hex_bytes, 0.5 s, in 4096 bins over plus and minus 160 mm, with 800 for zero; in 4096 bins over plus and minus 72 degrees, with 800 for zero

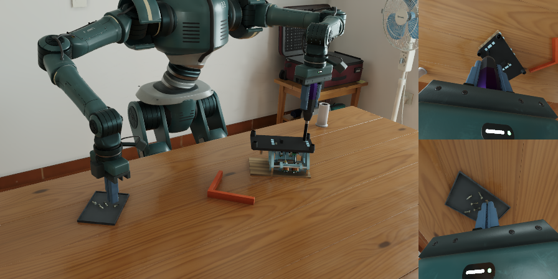R -220 642 1062, 3 100 4, 68 1 -74, 2. L 321 473 1362, 0 100 0, -82 0 -57, 32. Base. Camera 688, 2 40 91, 100 -4 0

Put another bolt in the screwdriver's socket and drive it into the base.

D419656CA8639D27A9FF98057FF814800800800FF9800800800
